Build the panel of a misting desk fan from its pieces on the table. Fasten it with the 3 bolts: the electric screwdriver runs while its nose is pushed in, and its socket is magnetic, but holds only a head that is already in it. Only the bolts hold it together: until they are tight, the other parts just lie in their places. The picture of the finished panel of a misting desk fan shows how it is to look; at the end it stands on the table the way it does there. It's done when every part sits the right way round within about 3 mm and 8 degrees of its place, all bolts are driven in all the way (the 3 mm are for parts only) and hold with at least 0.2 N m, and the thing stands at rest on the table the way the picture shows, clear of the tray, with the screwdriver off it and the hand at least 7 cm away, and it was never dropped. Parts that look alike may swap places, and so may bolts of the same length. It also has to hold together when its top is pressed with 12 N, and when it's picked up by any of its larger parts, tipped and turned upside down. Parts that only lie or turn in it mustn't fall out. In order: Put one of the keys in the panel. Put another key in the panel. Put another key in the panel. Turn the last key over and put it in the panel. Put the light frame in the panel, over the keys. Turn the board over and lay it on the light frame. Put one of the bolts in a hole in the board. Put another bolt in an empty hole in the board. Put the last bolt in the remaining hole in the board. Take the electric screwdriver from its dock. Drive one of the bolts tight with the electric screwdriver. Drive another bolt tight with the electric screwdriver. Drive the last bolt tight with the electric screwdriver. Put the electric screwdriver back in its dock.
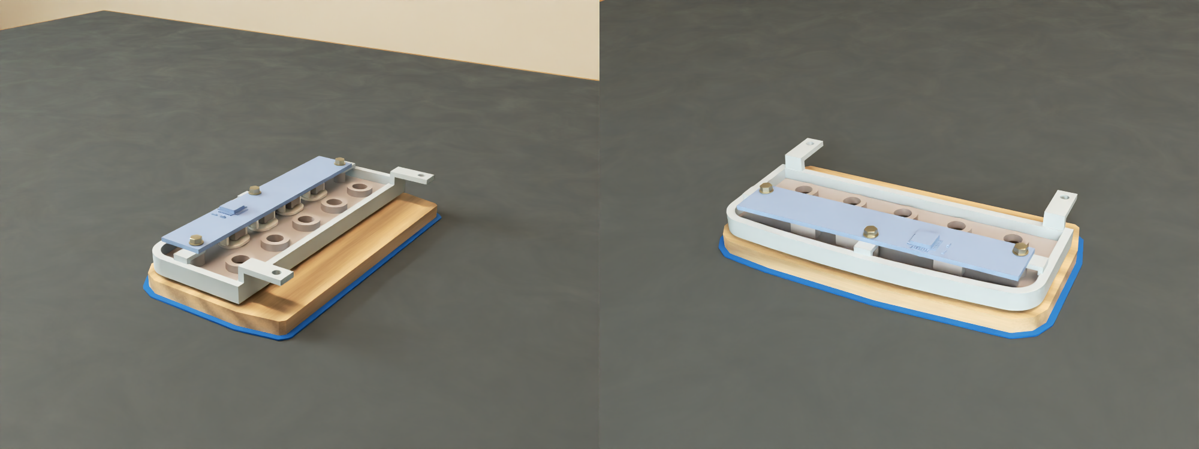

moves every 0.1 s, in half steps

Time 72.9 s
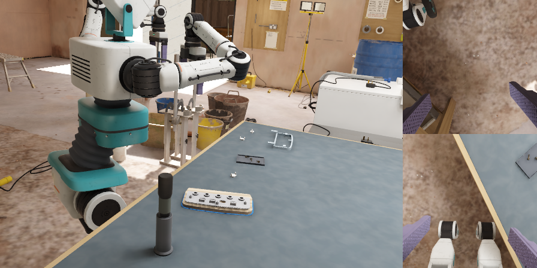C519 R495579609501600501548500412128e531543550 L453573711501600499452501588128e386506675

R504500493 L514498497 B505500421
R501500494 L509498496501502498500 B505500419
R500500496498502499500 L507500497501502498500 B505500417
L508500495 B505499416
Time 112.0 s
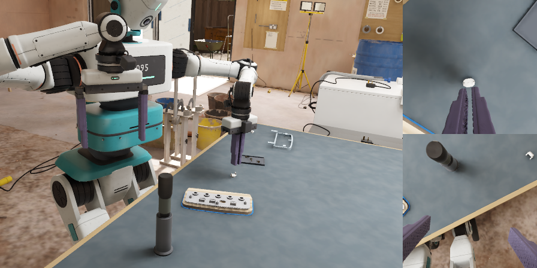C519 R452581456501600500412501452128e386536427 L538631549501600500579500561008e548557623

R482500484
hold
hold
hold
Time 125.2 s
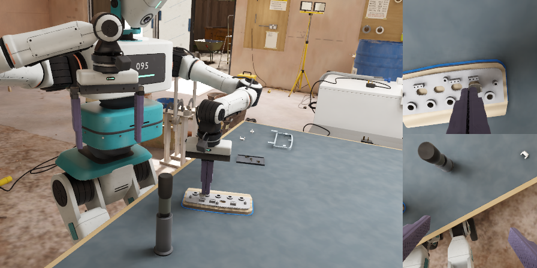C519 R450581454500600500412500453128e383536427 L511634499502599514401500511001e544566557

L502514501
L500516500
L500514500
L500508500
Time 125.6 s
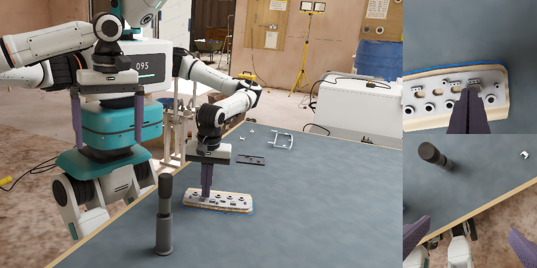C519 R450581454500600500412500453128e383536427 L511637499502599514401500511001e543568557

hold
hold
hold
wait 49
L503500499
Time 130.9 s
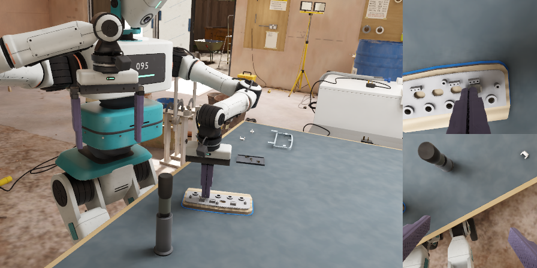C519 R450581454500600500412500453128e383536427 L511637499502599514401500511001e543568558

L504500498
hold
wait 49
L501502498
hold
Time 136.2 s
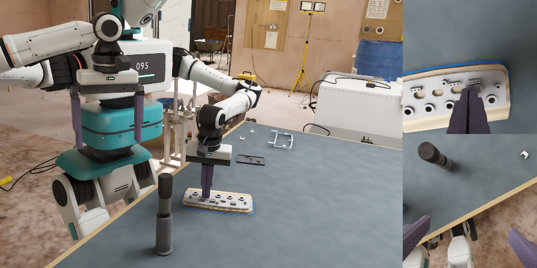C519 R450581454500600499412500453128e383536427 L511637499501599514401500511001e543568558

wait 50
L501502498
hold
hold
L503502499500500500514
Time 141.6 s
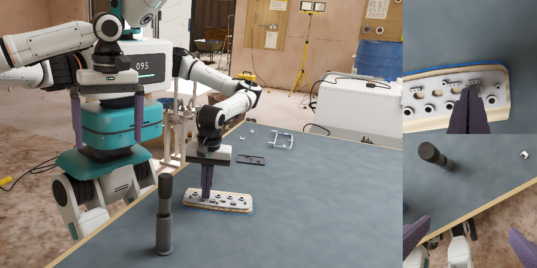C519 R450581454500600499412500453128e383536427 L511638499502599514401500511001e543568557

L503502499500500500508
hold
hold
hold
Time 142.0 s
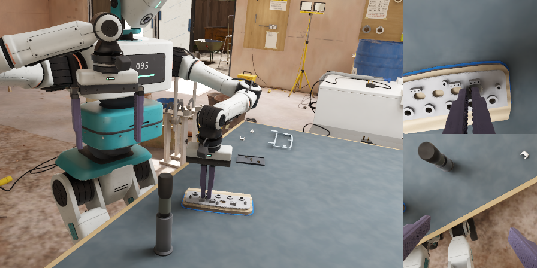C519 R450581454500600500412500453128e383536427 L512638499501599514401500511008e543568558

hold
hold
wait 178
L500498500
L500484500
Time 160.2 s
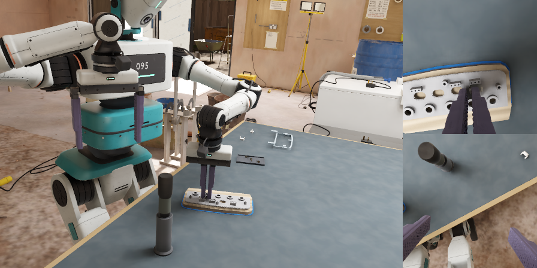C519 R450581454500600500412500453128e383536427 L512637499502599514401500511008e543568558

L502466501
L508450517
L518442539498502499500
L530458566497504501500
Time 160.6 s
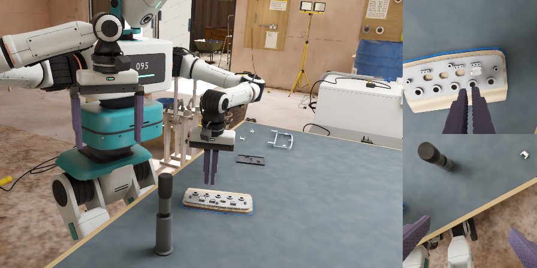C519 R450581454500600500412500453128e383536427 L514626505502599513401501512008e547563562

L539484585499506502500
L545498594499506502500
L548500593499506502500
L548500593499506502500
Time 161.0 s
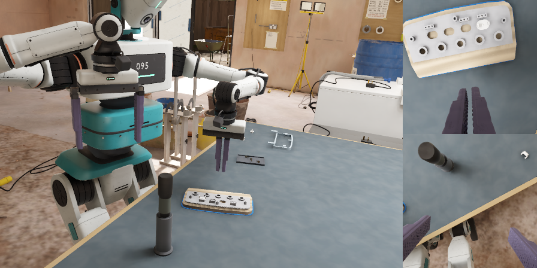C519 R450581454500600500412500453128e383536427 L525625525502599510401500517008e553562584

L547498595502506501500
L544500596502506501500
L544502596499506502500
L544500596499506502500
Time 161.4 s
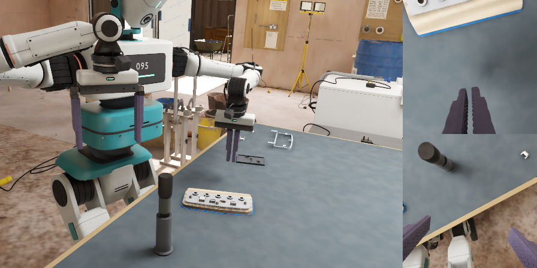C519 R450581454500600500412500453128e383536427 L535625547501600509402500521008e552559611

L540498595500506500500
L535498595500506500500
L535496595499506502500
L534496597499506502500
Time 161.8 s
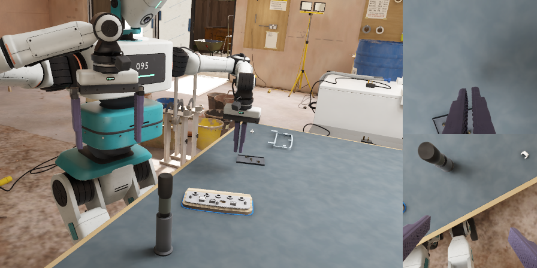C519 R450581454500600500412500453128e383536427 L543624568501600507403499526008e542554635

L530498599497506501500
L528500600498506499500e420474587
L527500601500506500500
L522500601499506502500
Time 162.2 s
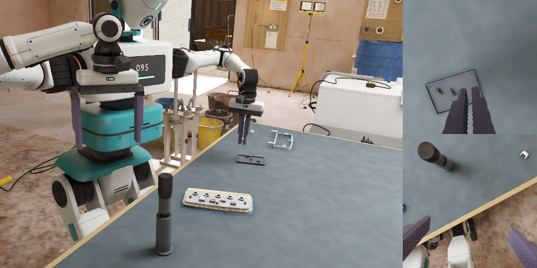C519 R450581454500600500412500453128e383537427 L549624590501600506405499530008e525547655

L519500602497506501500e411476556
L514500603
L514498603500506500500
L514498603499508502500e424482528
